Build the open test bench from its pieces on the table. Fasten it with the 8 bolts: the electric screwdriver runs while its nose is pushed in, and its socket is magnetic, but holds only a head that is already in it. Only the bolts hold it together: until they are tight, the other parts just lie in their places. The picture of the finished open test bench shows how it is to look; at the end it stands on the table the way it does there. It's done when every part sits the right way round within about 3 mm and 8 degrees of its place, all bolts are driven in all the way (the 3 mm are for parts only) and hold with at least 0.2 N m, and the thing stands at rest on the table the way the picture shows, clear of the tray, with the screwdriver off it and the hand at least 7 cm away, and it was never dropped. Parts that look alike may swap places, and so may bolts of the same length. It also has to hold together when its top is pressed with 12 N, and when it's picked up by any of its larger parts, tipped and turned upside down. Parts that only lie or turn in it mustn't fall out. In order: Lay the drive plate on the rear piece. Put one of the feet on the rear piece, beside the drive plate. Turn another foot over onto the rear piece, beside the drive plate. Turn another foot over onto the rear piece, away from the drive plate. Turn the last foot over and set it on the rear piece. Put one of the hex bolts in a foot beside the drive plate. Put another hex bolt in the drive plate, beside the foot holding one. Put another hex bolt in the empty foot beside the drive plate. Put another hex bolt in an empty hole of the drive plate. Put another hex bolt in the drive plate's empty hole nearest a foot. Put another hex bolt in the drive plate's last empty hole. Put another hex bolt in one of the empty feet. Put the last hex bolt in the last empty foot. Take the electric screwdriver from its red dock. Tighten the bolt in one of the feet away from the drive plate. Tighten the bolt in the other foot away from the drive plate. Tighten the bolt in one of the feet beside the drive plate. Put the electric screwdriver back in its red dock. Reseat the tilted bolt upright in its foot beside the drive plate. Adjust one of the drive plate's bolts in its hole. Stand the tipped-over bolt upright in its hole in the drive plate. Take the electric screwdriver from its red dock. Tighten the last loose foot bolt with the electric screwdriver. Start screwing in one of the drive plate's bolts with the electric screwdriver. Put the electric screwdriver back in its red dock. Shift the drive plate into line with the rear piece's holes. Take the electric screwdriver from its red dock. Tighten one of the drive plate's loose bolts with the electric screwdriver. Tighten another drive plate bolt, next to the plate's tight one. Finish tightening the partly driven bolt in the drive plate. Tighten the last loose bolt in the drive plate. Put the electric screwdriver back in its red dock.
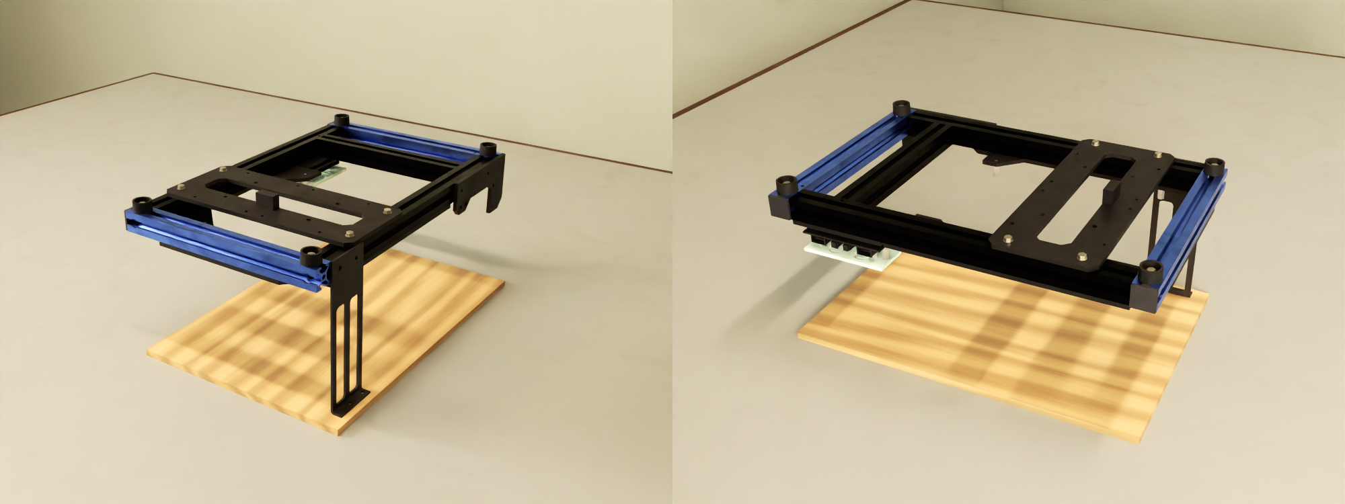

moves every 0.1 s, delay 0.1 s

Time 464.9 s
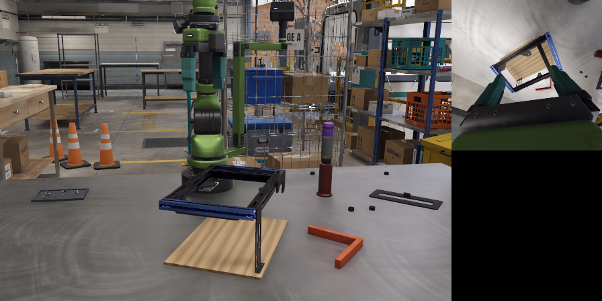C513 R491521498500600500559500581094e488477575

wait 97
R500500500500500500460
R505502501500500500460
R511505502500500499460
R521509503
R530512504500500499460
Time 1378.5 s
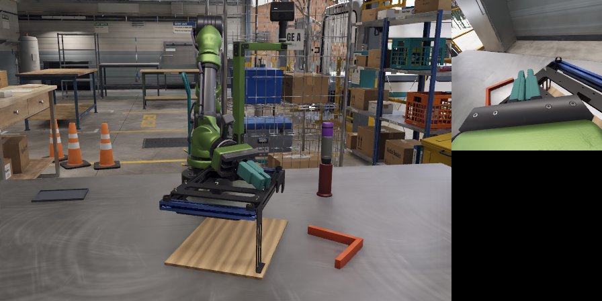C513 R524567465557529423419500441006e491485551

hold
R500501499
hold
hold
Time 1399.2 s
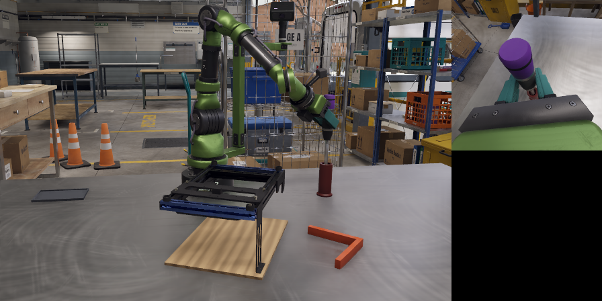C513 R580550568565558549560500420036e493476584

R500471501
R499477497500501499500
R497482488501503498500
R494485476502505498500
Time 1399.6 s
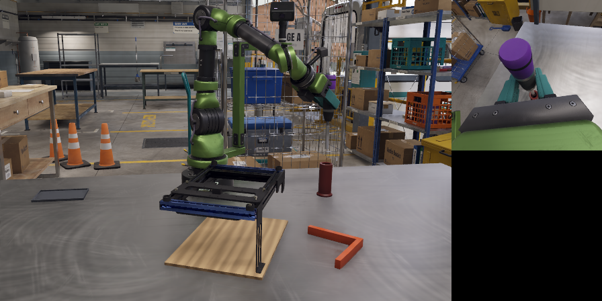C513 R580537568566558548559500419036e489476589

R489489462503509497500
R485492452503511496500
R481495448503512496500
R480496448502512497500
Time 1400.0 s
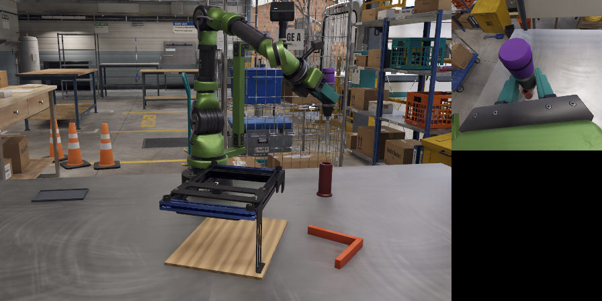C513 R576532552574553542549501413036e489476587

R482496449502512498500
R483495450502512498500
R482495450501512498500
R480496450501511498500
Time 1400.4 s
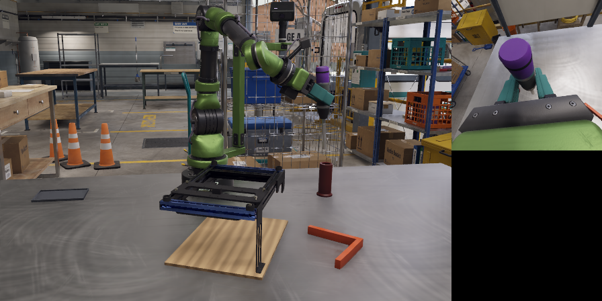C513 R567530529582549529532503405036e491476580

R477498450500511499500
R475499450500512499500
R475500451500512499500e497506477
R475501451500511500500
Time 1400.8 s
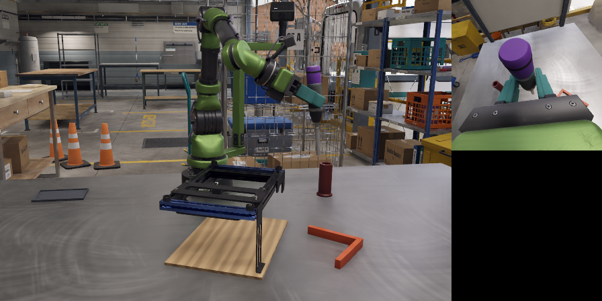C513 R558529507587547515515503401036e492478571

R475499452500511501500
R475498453500510501500
R473500453500510501500
R471502452499511501500
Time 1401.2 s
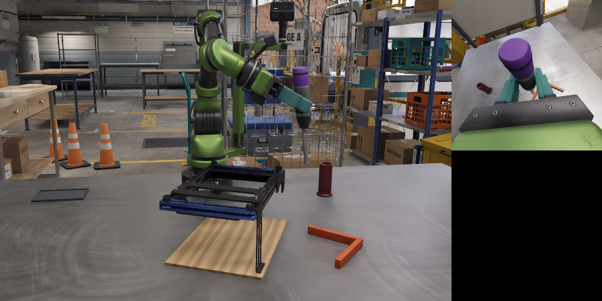C513 R546529485588548501499504400036e491481560

R471501452499510502500
R471501452500510502500
R469502454500510503500
R469502456499509503500
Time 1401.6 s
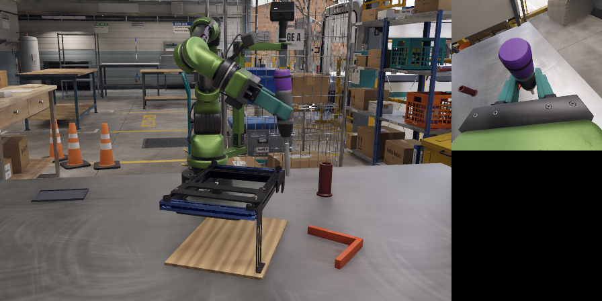C513 R534530464585551487484503401036e490488547

R469502456499509504500
R472502459500508504500
R478502468500506503500
R486502479499504502500
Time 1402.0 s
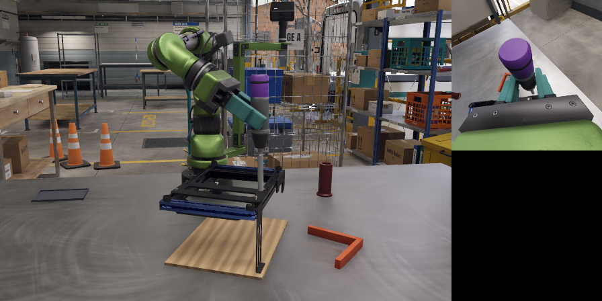C513 R520532444580556477471502404036e487498534

R492503487499503501500
R497504493
R499502497
R500500499500500500500
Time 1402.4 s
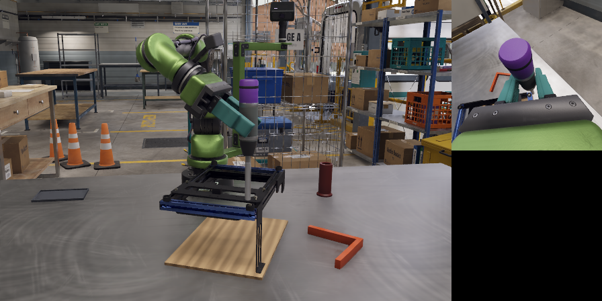C513 R516534437578557473467500406036e485503529

hold
hold
hold
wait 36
R501500501
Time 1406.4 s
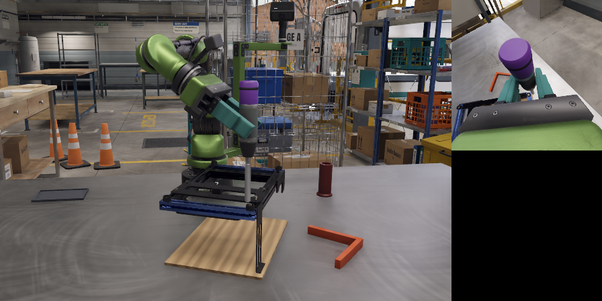C513 R516534437577557473467501406036e485503529

R501501502
R501501503
R502502505
R502503506
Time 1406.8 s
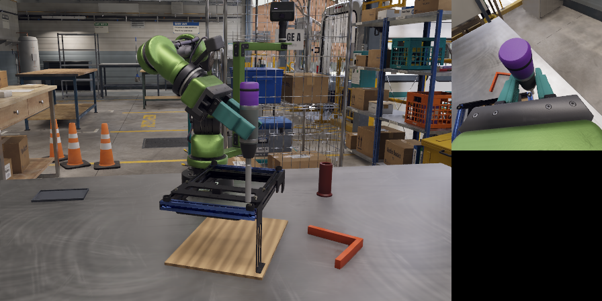C513 R516535438577557473467500406036e485502530

R502503506
R502502505
R501501504
R500500503
